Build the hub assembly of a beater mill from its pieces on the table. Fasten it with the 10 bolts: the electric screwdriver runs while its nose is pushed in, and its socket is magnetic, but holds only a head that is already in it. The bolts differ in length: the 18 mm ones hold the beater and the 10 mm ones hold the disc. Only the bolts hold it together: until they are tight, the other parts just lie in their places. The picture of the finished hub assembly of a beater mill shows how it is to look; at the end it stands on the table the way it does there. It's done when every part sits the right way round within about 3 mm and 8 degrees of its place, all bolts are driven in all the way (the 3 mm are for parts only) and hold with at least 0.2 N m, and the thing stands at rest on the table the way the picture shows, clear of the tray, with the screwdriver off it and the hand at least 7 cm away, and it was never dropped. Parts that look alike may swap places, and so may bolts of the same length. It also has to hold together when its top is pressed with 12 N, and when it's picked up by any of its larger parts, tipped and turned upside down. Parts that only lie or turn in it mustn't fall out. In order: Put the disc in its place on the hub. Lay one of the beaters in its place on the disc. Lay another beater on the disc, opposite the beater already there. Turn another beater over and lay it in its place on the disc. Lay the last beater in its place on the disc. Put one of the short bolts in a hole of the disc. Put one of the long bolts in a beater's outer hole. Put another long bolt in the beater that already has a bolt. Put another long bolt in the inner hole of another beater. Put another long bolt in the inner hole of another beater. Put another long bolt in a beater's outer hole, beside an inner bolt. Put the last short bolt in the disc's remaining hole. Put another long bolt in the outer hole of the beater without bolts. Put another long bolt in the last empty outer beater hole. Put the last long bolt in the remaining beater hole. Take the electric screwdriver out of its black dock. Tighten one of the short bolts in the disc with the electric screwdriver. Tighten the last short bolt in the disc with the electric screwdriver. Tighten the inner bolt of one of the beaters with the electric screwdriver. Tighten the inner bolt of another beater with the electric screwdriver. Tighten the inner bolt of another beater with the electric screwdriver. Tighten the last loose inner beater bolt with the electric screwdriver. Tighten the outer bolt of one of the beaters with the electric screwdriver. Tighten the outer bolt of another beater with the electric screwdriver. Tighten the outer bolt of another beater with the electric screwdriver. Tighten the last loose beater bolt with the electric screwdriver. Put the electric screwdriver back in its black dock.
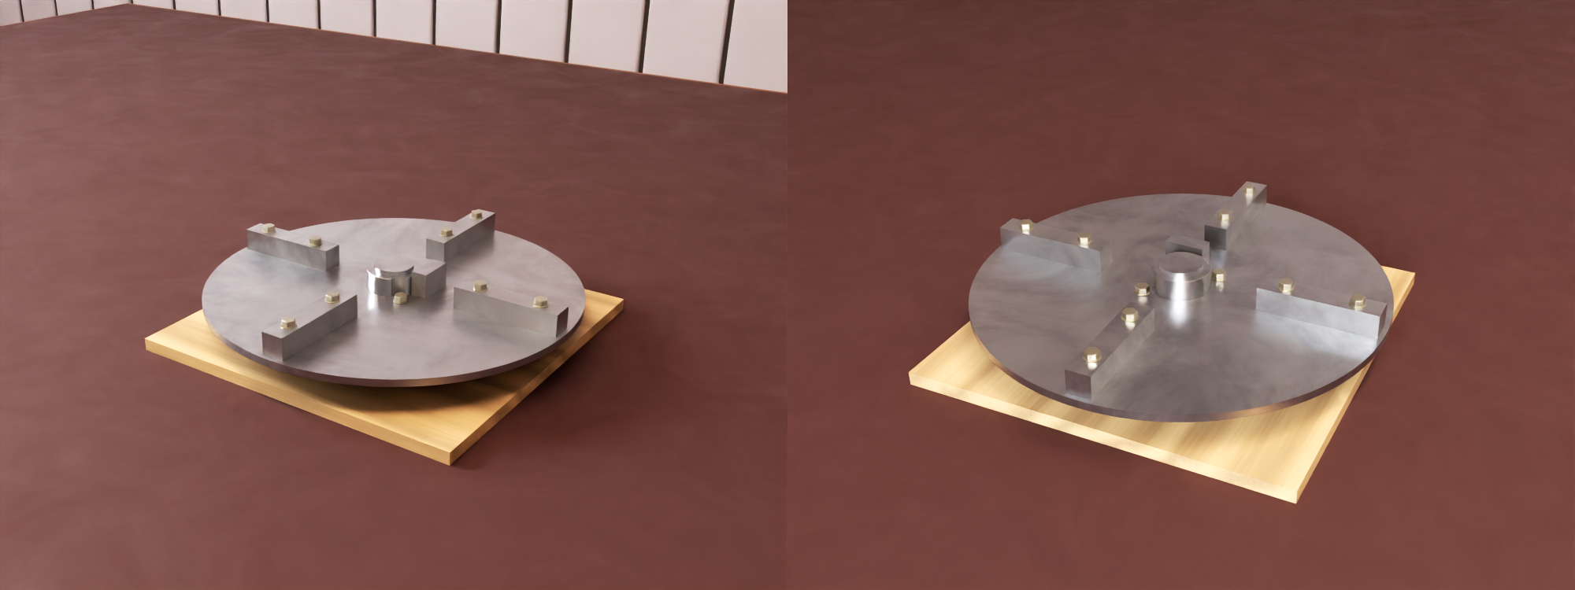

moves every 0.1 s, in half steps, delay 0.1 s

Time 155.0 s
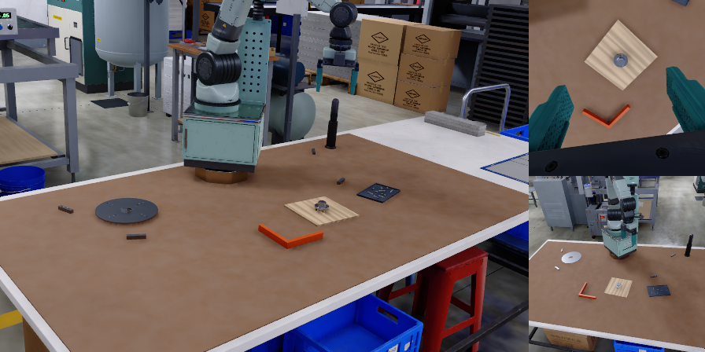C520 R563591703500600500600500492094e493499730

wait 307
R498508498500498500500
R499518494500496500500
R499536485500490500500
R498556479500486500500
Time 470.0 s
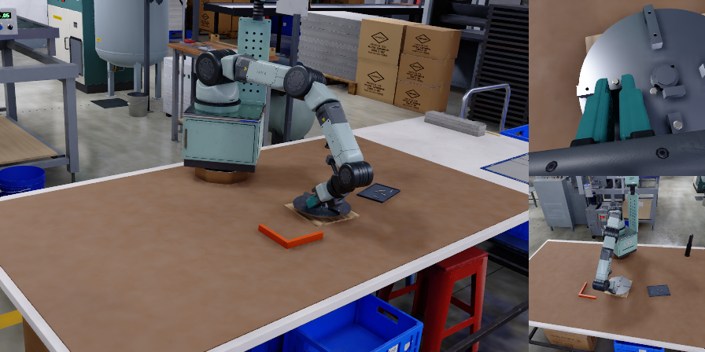C520 R550672671459567562583500555012e538583688

hold
hold
hold
hold
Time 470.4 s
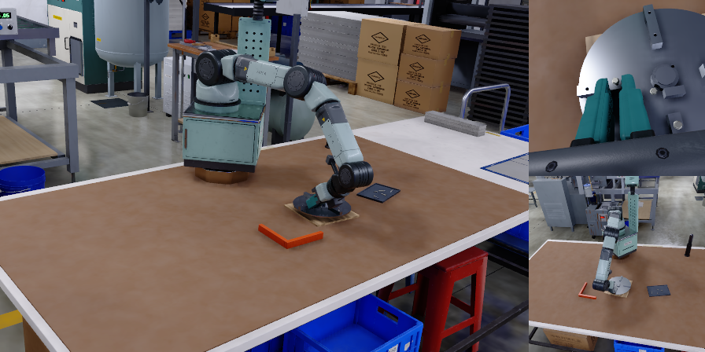C520 R550672671459567562583500555012e538583688

hold
hold
hold
hold
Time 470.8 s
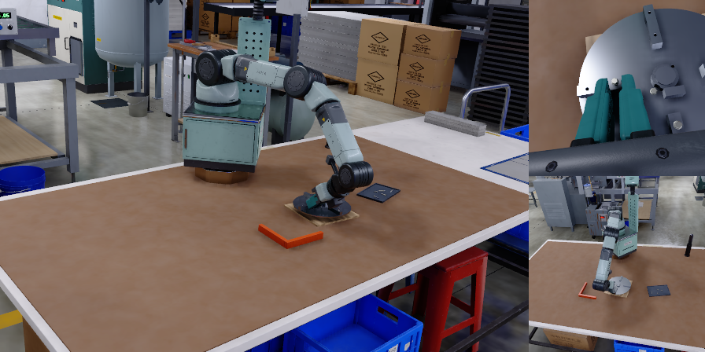C520 R550672671459567562583500555012e538583688

hold
hold
hold
hold
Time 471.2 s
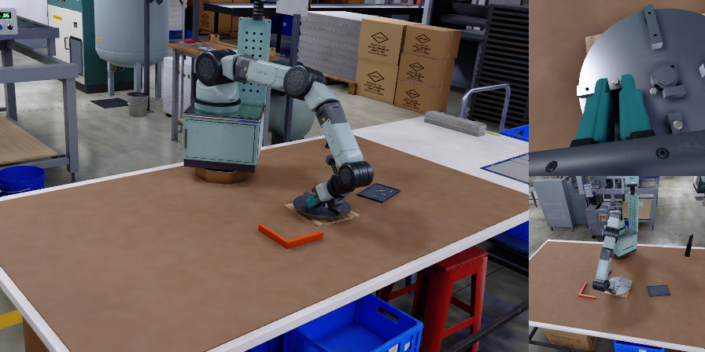C520 R550672671459567562583500555012e538583688

hold
hold
R500496500
R500490500
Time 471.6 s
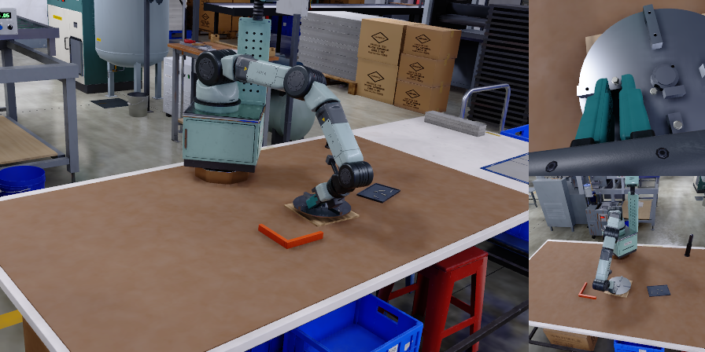C520 R550672671459567562583500555012e538583688

R504480503
R507468504496498497500e511466516
R519458508489498494500
R530454512484498489500
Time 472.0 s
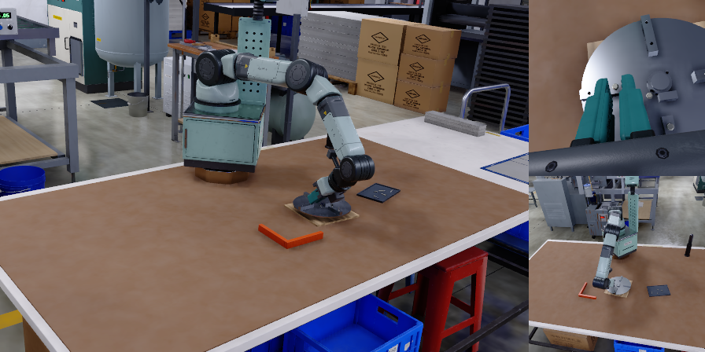C520 R551667671459569560583500556012e539579689

R543460519478496485500
R552472525473494482500
R556484528469494480500
R558490528470494478500
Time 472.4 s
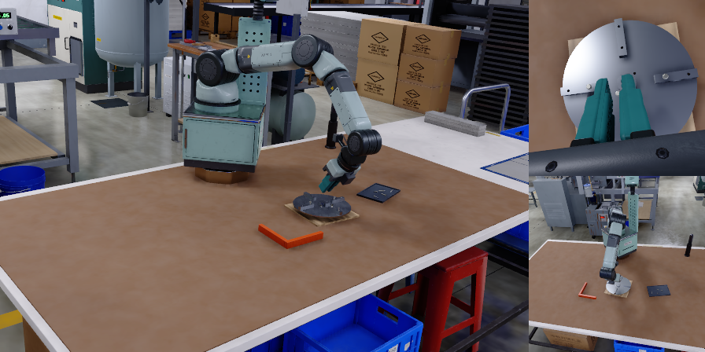C520 R561660676467583546581500559012e542562698

R556494528470496478500
R557496530470496478500
R555496532470494478500
R554496533470494476500
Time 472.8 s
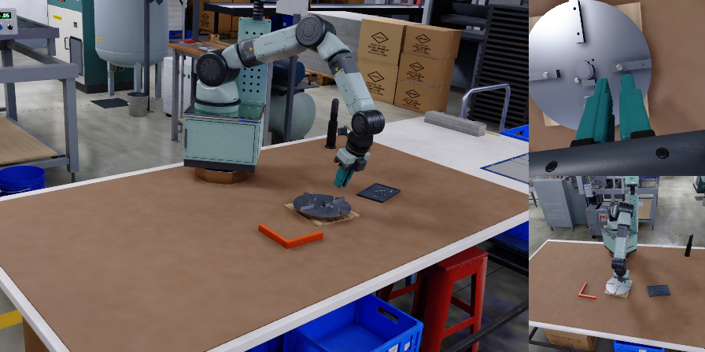C520 R573659682480595525579500562012e544549711

R556494536470494476500
R554494537472494476500
R555494540472494476500
R555494542470496476500
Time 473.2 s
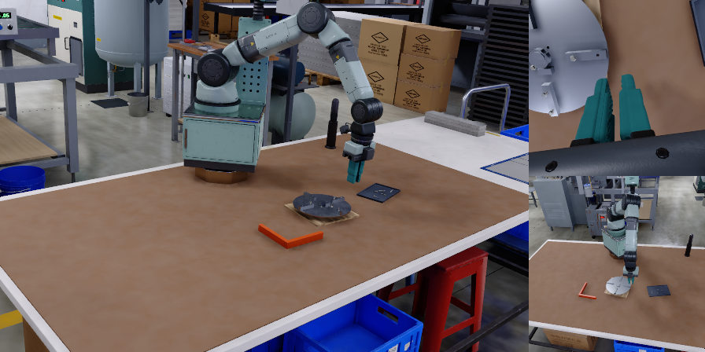C520 R584658690497600503576500565012e545540724

R553498541470496476500
R552502543473494474500
R552512545473494474500
R550524545473496474500
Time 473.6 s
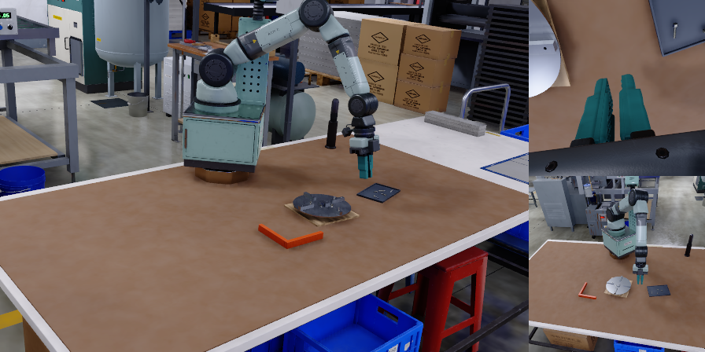C520 R596658699516597483573500568012e546536739

R550540547473494474500
R548552546474494476500
R539554540478496479500
R530550533483496482500
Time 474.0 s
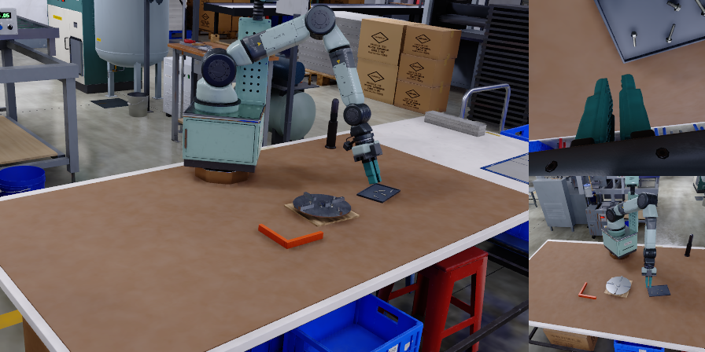C520 R606667709534588466570500571012e551544753

R517536518488498487500
R508524510
R504512503
hold
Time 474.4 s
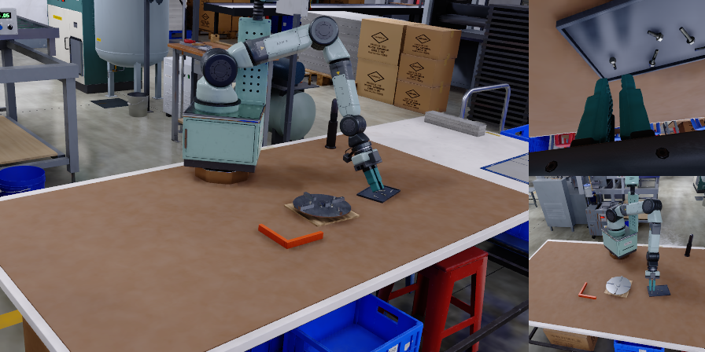C520 R610673712541582460570500572012e554554762

hold
hold
hold
R500500500
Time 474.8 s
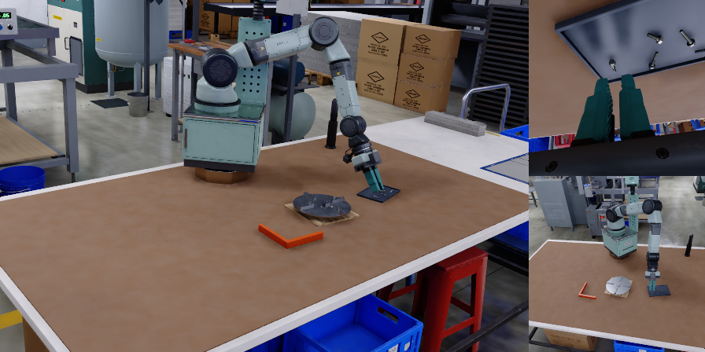C520 R610674712541582460570500572012e555554761

hold
hold
hold
hold
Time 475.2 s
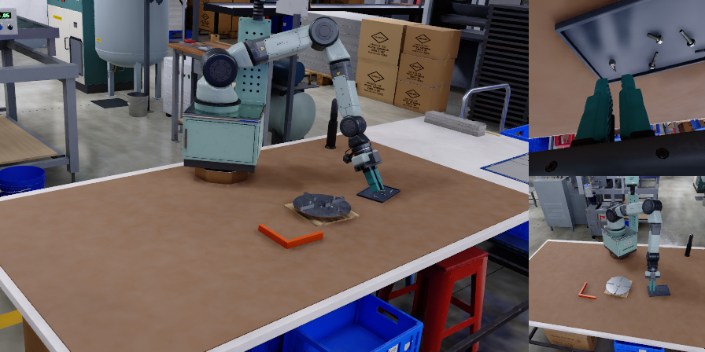C520 R610674712541582460570500572012e555554761

hold
R500504500
R500510500
R500512500
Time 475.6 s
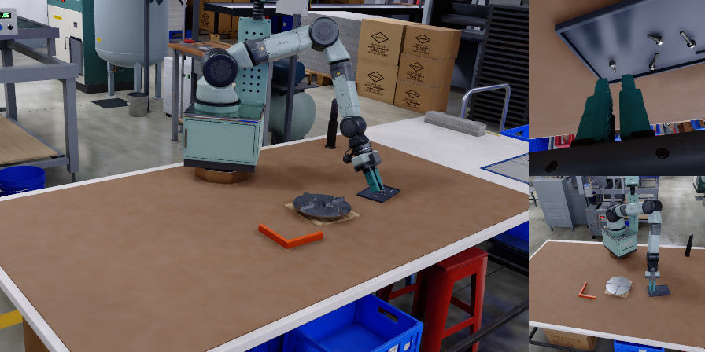C520 R610674712541582460570500572012e555555761

R500510500
R500510500
R498512500
R498510500
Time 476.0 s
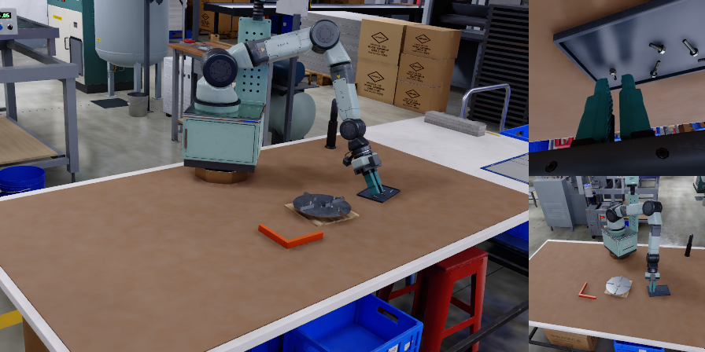C520 R610677713541582460570500572012e555557761

R500506500
R502504500
R500504500
R500502500
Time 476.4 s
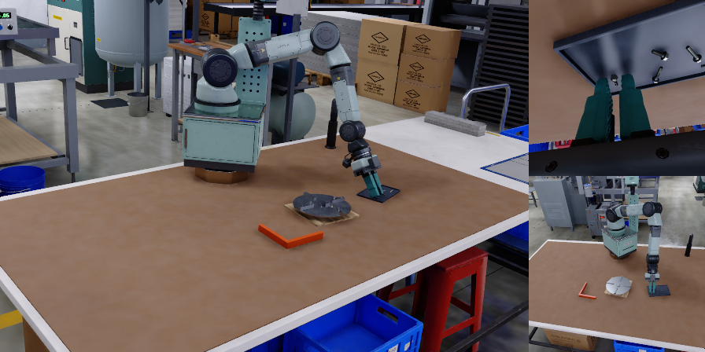C520 R610678712541582460570500572012e556558761

hold
hold
hold
hold
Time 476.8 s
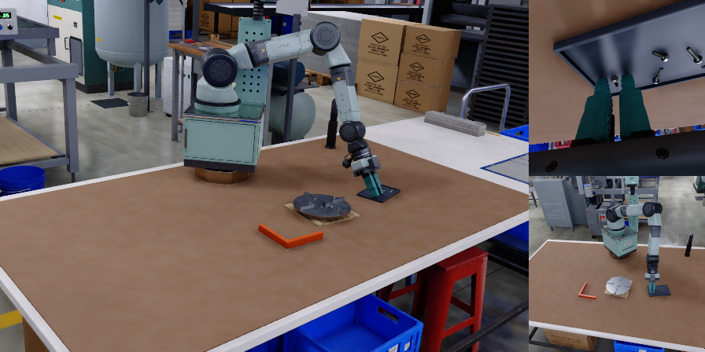C520 R610678712541582460570500572012e556558761

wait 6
R500500500500500500488
hold
hold
hold
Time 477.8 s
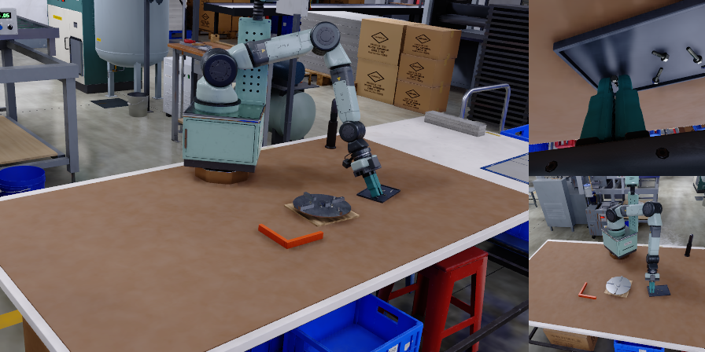C520 R610678712541582460570500572006e556558761

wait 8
R500498500
R500492500
R496484497
R490470490503500505500
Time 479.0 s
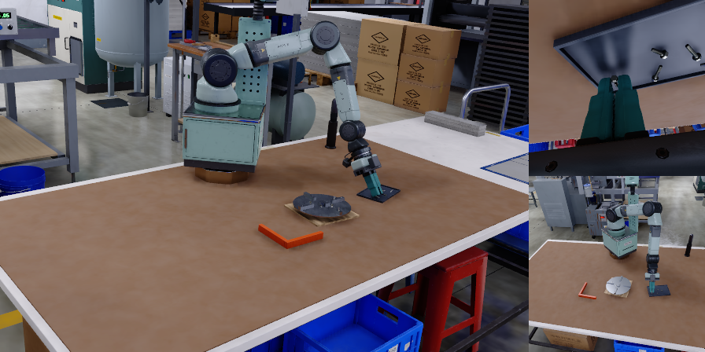C520 R610677712541582460570500572006e556558761

R480456480510502510500
R470442467515504515500
R459438461520504520500
R452438456524504523500
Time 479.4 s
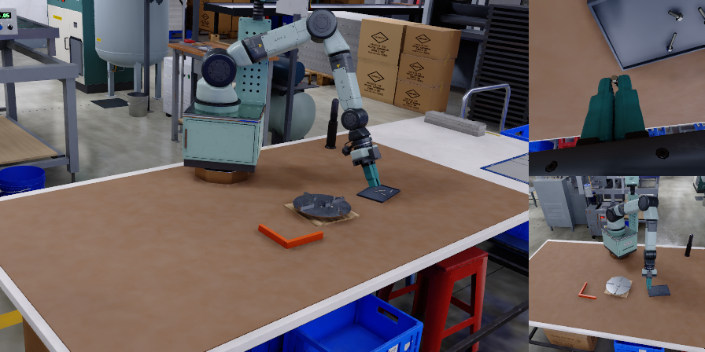C520 R604667707533588467571500570006e552547754

R448446453526504524500
R445458450527506526500e473464433
R444472452527506526500
R444486452528504524500
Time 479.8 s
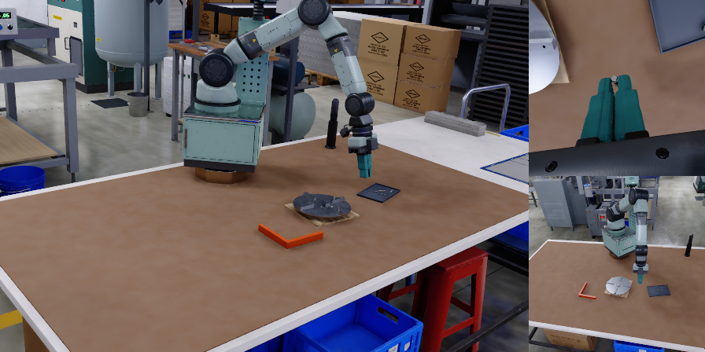C520 R593656697515598484573500568006e545535740

R444494452528504524500
R442498456530506524500
R441498458530506524500e497524442
R441500459528504524500
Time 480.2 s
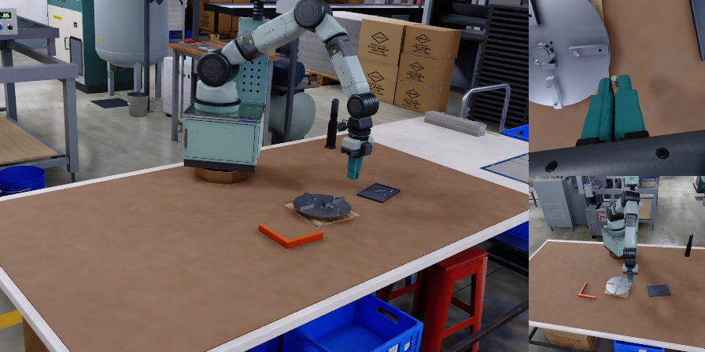C520 R581655687497600505576499565006e542536725

R442500462528504524500
R440502461528506524500
R440502463528506522500
R440504465530506522500
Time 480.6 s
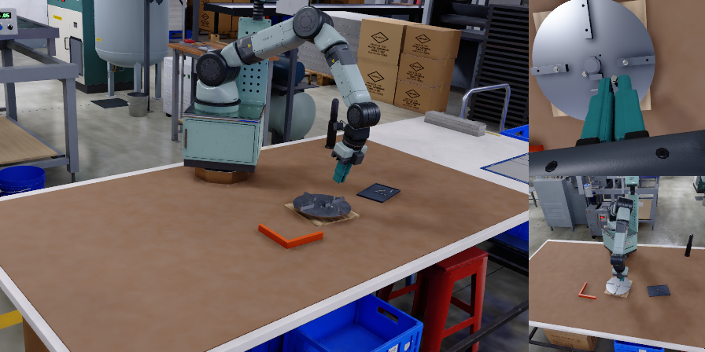C520 R568655679480595525579500562006e542543713

R441506468530504522500
R439512467530504522500
R441522470529506520500
R444536474529506520500
